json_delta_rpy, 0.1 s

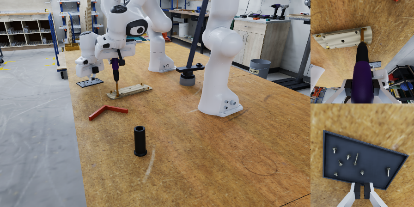R 566 -227 37, 0 0 -100, -82 -57 0, 6. L 467 55 209, 4 -43 -90, 100 8 0, 34. Camera 692 1173 509, -33 -84 -44, -93 37 0

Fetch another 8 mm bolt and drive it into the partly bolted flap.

{"right": {"position": {"x": 0.0, "y": 0.0, "z": -3.4}, "grip": 0.10}, "left": {"grip": 0.00}}
